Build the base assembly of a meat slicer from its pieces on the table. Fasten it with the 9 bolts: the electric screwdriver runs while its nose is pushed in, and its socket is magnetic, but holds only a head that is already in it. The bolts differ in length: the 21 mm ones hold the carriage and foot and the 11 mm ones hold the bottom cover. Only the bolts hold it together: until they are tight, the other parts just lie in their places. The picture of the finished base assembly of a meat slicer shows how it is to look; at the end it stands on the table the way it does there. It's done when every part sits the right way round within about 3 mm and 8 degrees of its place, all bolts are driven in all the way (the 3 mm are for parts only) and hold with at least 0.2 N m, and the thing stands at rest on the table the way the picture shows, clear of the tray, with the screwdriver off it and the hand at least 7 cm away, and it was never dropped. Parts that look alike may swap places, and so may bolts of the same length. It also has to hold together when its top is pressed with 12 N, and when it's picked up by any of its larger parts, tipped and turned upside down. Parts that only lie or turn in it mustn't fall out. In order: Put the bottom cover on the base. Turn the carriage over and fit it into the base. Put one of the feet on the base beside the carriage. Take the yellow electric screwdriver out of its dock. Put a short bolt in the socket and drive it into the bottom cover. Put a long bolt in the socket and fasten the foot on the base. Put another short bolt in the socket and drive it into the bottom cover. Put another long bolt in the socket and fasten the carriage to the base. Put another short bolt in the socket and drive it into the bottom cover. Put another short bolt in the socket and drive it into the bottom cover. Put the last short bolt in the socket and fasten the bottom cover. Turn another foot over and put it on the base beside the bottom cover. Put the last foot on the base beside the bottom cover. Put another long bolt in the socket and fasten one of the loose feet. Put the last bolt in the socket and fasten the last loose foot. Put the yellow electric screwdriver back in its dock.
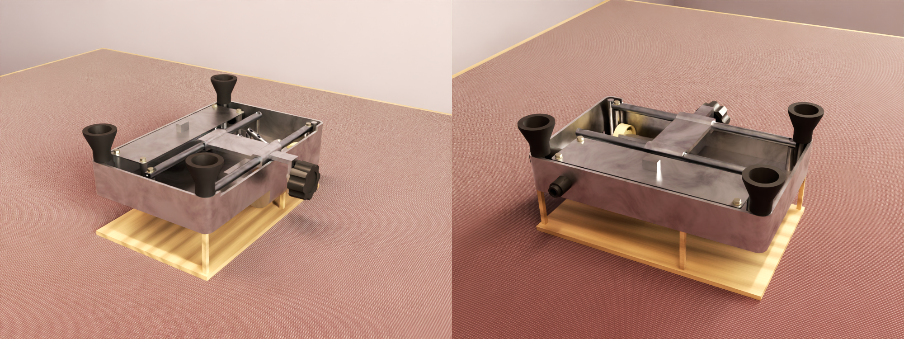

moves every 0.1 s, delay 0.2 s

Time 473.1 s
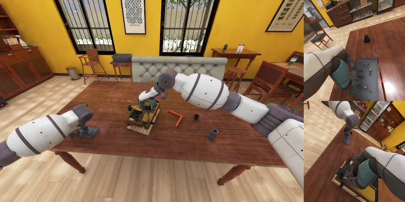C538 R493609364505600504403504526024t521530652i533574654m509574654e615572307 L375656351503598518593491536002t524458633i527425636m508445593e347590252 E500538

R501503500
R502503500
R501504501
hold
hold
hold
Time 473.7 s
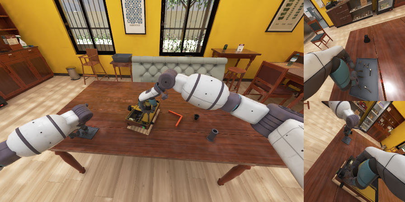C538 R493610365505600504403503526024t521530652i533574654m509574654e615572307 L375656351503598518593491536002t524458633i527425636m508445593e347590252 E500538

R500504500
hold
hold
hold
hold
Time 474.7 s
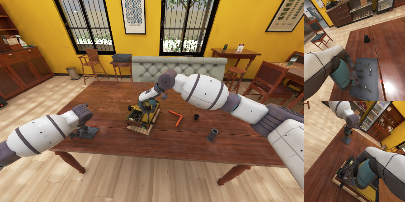C538 R493610365505600504403504526024t521530652i533574654m509574654e615572307 L375656351503598518593491536002t524458633i527425636m508445593e347590252 E500538

R500504500
hold
R501504500
hold
hold
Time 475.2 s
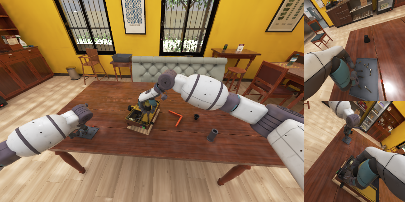C538 R493610365505600504403504526024t521530652i533574654m509574654e615572307 L375656351503598518593491536002t524458633i527425636m508445593e347590252 E500538

hold
hold
R500504500
hold
hold
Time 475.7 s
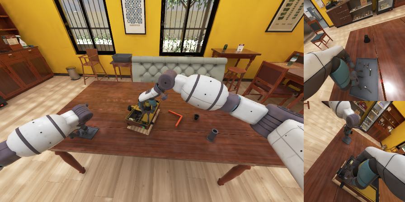C538 R493611365505600504403504526024t521530652i533574654m509574654e615572307 L375656351503598518593491536002t524458633i527425636m508445593e347590252 E500538

R501503500t505521495i498490496m499491496
hold
hold
hold
hold
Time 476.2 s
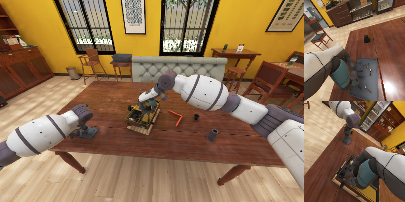C538 R493611364505600504403504526023t520530652i533573653m508574654e615573307 L375656351503598518593491536002t524458633i527425636m508445593e347590252 E500538

hold
hold
hold
Rm500491496
hold
hold
Rt505521495
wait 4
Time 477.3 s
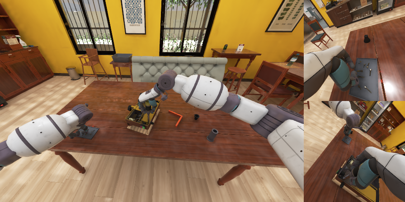C538 R493611365505600504403503526023t520530652i533573653m508574654e615573307 L375656351503598518593491536002t524458633i527425636m508445593e347590252 E500538

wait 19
Ri499490497
hold
hold
hold
hold
hold
hold
hold
hold
hold
hold
hold
hold
hold
hold
R500504500
hold
Rt505521494
R501504500m500490495
Rt510522495
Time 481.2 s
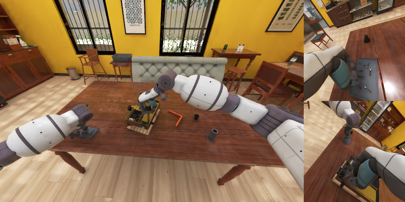C538 R493611365505600505403504525022t517530652i534572653m508575654e615573307 L375656351503598518593491536002t524458633i527425636m508445593e347590252 E500538

Rt507521495
R500504499
hold
hold
hold
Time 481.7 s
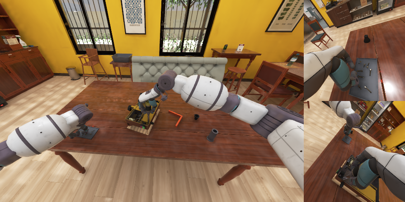C538 R493611365505600505403504526023t520530652i534573654m509574654e615573307 L375656351503598518593491536002t524458633i527425636m508445593e347590252 E500538

Rt507521494
R500504499
hold
Re491531494
Rt506521495i497490496m499491496
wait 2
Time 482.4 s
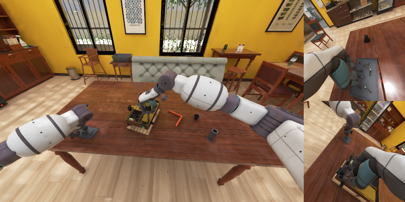C538 R493611365505600505403503526023t521530652i534573654m509574654e613580306 L375656352503598518593491536002t524458633i527425636m508445593e347590252 E500538

Rt509522495
hold
hold
hold
hold
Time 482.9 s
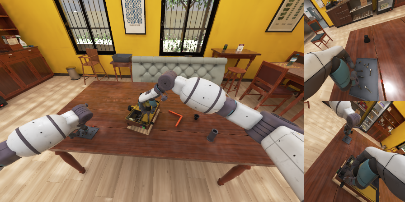C538 R493611365505600505403504526023t521531652i533574653m508574654e613580306 L375656351503598518593491536002t524458633i527425636m508445593e347590252 E500538

hold
Rt506521494
hold
hold
hold
hold
Rt505521495
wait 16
Rt504521495
hold
hold
hold
hold
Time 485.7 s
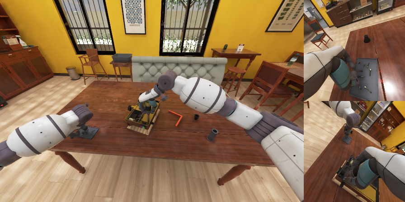C538 R493611365505600505403504526023t521531652i533574653m508574654e613580306 L375656351503598518593491536002t524458633i527425636m508445593e347590252 E500538

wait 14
R500503499 L499502502
R500501499 L498505504500499500500
R500497499 L498509507500498500500
R500493500 L497512509500498500500
R500487500 L497512508500498500500
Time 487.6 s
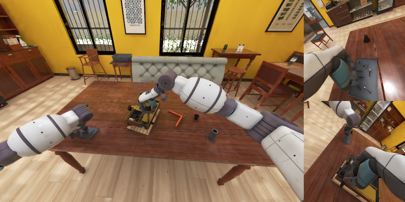C538 R493611365505600505403504526023t521531652i533574653m508574654e613580306 L375657352503598518593491536002t524458633i527425636m508445593e347590253 E500538

R499479500 L498510505
R499476499 L499508501
R500477499 L500507499
R500482500 L500504500
R500489500t503521495 L500504500
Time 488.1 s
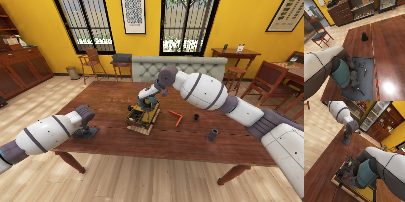C538 R493604364505600504403504526023t522531652i533574654m508574654e613577307 L373663355502598517592491539002t524458633i527425636m508445593e350593255 E500538

R500495500
hold
Rt503521494
L501503499i500499500
hold
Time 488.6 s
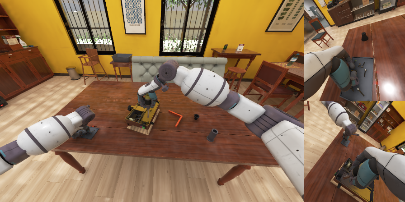C538 R493599364505600504403504526023t521531652i533574654m508574654e612575308 L373663355501598518592492539002t524458633i527426635m508445593e350594255 E500538

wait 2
Lt500498500i500501500
Lt500499500i499500500
Lt500497499i500502499m500500498
Lt500496498i500504498m501501496
Li501504499
Lt500497499m500500496
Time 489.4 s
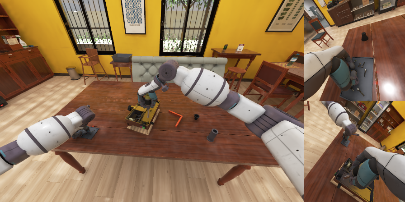C538 R493599364505600504403504526023t521531652i533574654m508574654e612575308 L373663355502598518592492539000t524456633i527427634m508445592e350594255 E500538

Lm500500496
Lt500498500i500501500m500500496
L500500500i500501500m500500496
Lt501498500i500501500m500500496
Lt500498500i500501501m500500496
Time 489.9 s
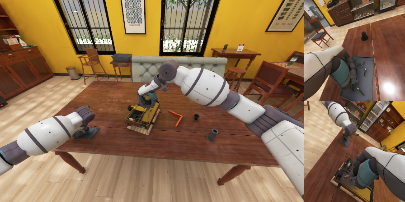C538 R493599364505600504403504526023t521531652i533574654m508574654e612575308 L373664355502598518592491539000t524452631i528431633m509446585e350594255 E500538

Rt502521495i499489497 Li500502500m500500496
Lm500499497
hold
Rt502521494 Lt500499500i500501500m500499500
Li500500501m500500502
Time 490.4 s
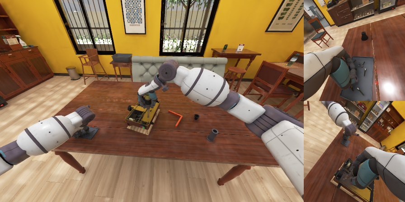C538 R493599364505600504403504526023t521531653i534574654m508574654e612575308 L373664355502598518592491539000t524451632i528432634m509445579e350594255 E500538

L500501499t500500501m500500504
Lm500501505
Lm500501505
Lm500500505
Lm500500504
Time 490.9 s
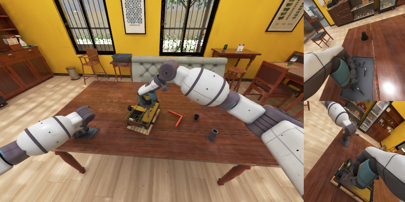C538 R493599364505600504403504526023t521531652i534574654m508574654e612575308 L373664355502598518592491539000t524451633i528432635m509446584e350594255 E500538

Lm500500504
Li500499501
Lm500500502
Rt503521494
Lt500498499i500502499
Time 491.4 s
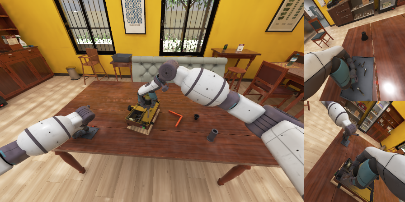C538 R493599364505600504403504526023t521531652i534574654m508574654e612575308 L373664355502598517592491539000t524451633i528432635m509446590e350594255 E500538

Lt500497499m500500497
Lm500500496
Lt500497499i500503499m500500496
Lt501496498m500500496
Li501504498m500500496
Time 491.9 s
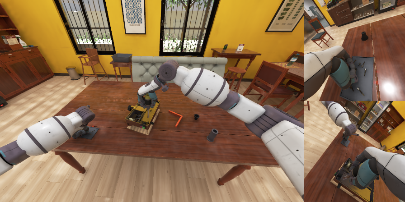C538 R493599364505600504403504526023t521531652i534574654m508574654e612575308 L373664355502598518592491539000t524450633i528433635m509446587e350594255 E500538

L500501500t501497499i501502499m500500496
Lm500499498
Li500502499
Lt500498499
Ri497489496 Lm500500501
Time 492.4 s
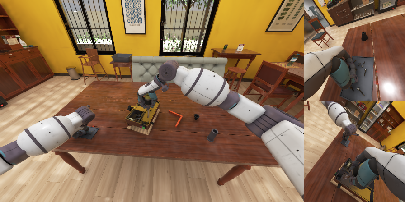C538 R493599364505600504403504526023t521531652i534574654m508574654e612575308 L373664355502598518592491539000t524450633i528433635m509445582e350594255 E500538

hold
hold
hold
L500498500
L500495500
L500492500
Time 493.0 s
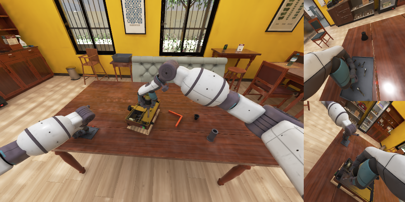C538 R493599364505600504403504526023t521531652i533574654m508574654e612575308 L373664355502598518592491539000t524450633i528433635m509445583e350594255 E500538

L500491500t501497499i501503498m500500499
L499493500t501496499i501504498m500500498
Lm500499497
L500499500
Lm500499498
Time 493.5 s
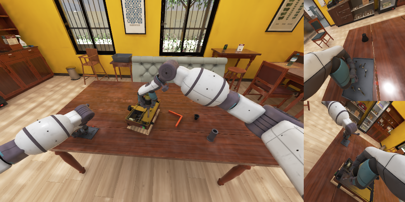C538 R493599364505600504403504526023t521531652i533574654m508574654e612575308 L373661355502598518592491539000t524450633i528433635m509445582e349593255 E500538

hold
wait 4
L500500500500500501500
Rt502521495
hold
hold
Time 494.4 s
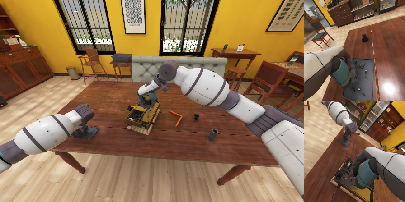C538 R493599364505600504403504526023t521531652i533574654m508574654e612575308 L373660355501598518592492539000t524450633i528433635m509444579e349593255 E500538

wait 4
Lt500497498
Rm500492496
Rt502521494
hold
hold
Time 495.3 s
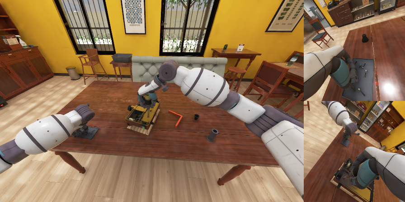C538 R493599364505600504403504526023t521531652i533574654m508574654e612575308 L373660355501598518592492539000t524450633i528433635m509444579e349593255 E500538

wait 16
L500499500
L500497500
L501493500501501500500
L502490500502503500500
L503488502502505500500
L504486504503508499500
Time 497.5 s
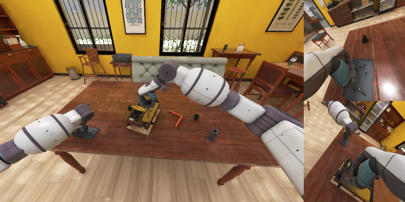C538 R493599364505600504403504526023t521531652i533574654m508574654e612575308 L374659355502598518592491538000t524450633i528433635m509444579e349592254 E500538

L506485505504512499500
L508487506505515499500
L510489507506516499500
L510489508507517499500e489485488
L509490508507517498500
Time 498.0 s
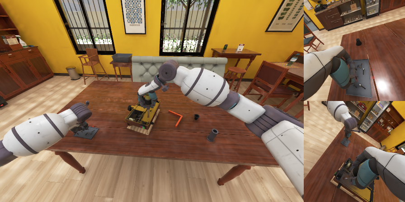C538 R493599364505600504403504526023t521531652i533574654m508574654e612575308 L377652358507597524598489519000t524450633i528433635m509444579e346588251 E500538

L508489508507518497500
L509491507507518497500
L509490508507517497500
L509490508506517496500
L509489509506518495500
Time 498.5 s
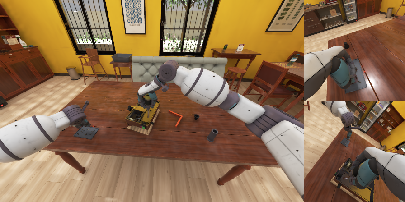C538 R493599365505600504403504526023t521531652i533574654m508574654e612575308 L382647363518593531598486486000t524450633i528433635m509444579e341582245 E500538

Rt503521494 L508490508506518495500
L509490508506517495500
L509490508505517495500
L509490509505518494500
R499498501 L509490509505518494500
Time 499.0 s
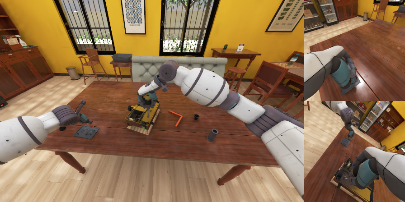C538 R493599365505600504403504526023t521531652i533574654m508574654e612575308 L389641368536588531586481452000t524450633i528433635m509444579e336574238 E500538

R496496502500500502500 L509489509504518493500e495487495
R492493504500500504500 L509489509504517493500
R488490506501500506500 L508489510504517493500
R482487509501500509500 L509491509503517493500i501504497
R475485513501500512500 L510490509503518493500
